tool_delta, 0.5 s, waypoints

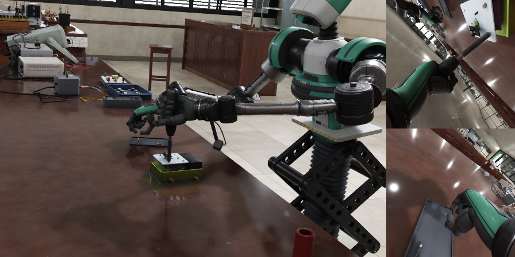R -167 518 1778, -17 99 -3, -98 -16 12, 2, tips 18 34 107, 18 59 108, 6 43 74, -10 40 66, -21 39 59. L -94 339 1352, -95 11 -28, 26 -14 -95, 0, tips 35 -64 103, 20 -39 66, 6 -38 66, -9 -34 61, -22 -32 58. Base. Camera 540, 2 26 97, 100 -8 0

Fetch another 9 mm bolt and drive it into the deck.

R500500500t500500500i500500500m500500500r500500500l500500500 L501498498500501500500t500499499i500494492m500493493r499493493l500493490 B500500500
